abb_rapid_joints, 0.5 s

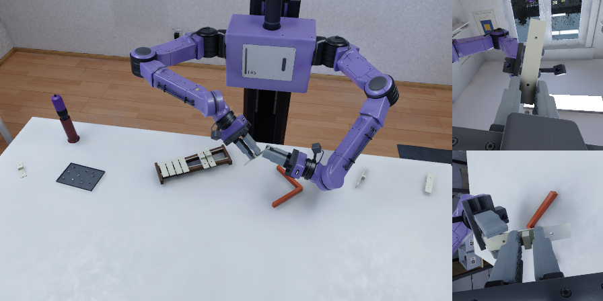R joints 99 46 84 108 89 44 48, 539 -6 174, 31 70 -64, 14 -70 -70, 18. L joints 98 33 52 75 67 -92 63, 541 39 187, -20 -96 20, 94 -13 32, 20. Torso joints 632. Base. Camera 1371 49 1040, -69 -12 -72, -16 99 -1
T_ROB_R: MoveAbsJ [98.6,45.9,83.6,108.4,89.0,44.2,47.9], vmax, fine, tool0;
T_ROB_R: g_MoveTo 17.9;
T_ROB_L: MoveAbsJ [98.2,32.8,51.7,74.9,66.8,-91.6,63.1], vmax, fine, tool0;
T_ROB_L: g_MoveTo 20.4;
Set_torso [631.7];
Set_base [0.0,0.0,0.0];

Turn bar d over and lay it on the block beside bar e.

T_ROB_R: MoveAbsJ [98.7,45.8,83.6,108.3,89.0,44.2,47.9], vmax, fine, tool0;
T_ROB_R: g_MoveTo 0.0;
T_ROB_L: MoveAbsJ [98.1,32.7,51.8,74.8,66.8,-91.7,63.2], vmax, fine, tool0;
T_ROB_L: g_MoveTo 12.6;
Set_base [0.1,0.0,0.0];
